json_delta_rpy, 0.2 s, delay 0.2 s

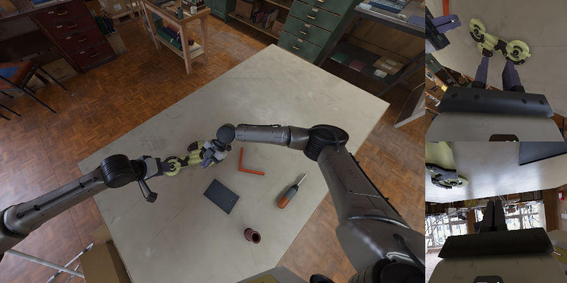R 432 -43 125, -36 64 -68, -87 -50 -1, 2. L 439 125 181, 16 -51 -85, 1 86 -51, 29. Base. Head -16 62. Camera 222 -17 734, 45 -13 -88, -27 -96 0

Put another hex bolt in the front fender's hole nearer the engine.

{"right": {"grip": 0.00}, "left": {"position": {"x": -6.2, "y": -31.2, "z": 0.4}, "rotation": {"roll": 2.4, "pitch": -9.8, "yaw": -11.6}}}
